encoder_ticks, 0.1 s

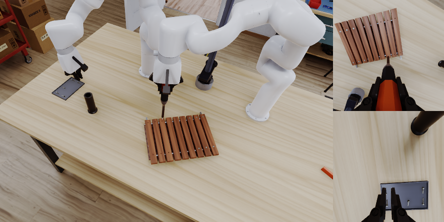R joints -40 4 -4 136 7 47 -131, 361 -593 89, -2 14 -99, 99 -13 -4, 10. L joints 34 11 20 98 -3 72 -102, 384 -89 269, -1 -1 -100, 40 -92 0, 30. Camera 958 134 887, -59 -21 -78, -42 90 8
1596,2095,2007,3596,2130,2578,557,10,2439,2171,2271,3160,2011,2866,891,30

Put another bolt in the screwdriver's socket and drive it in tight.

1624,2147,2000,3542,1989,2509,680,13,2439,2171,2271,3158,2011,2868,891,0
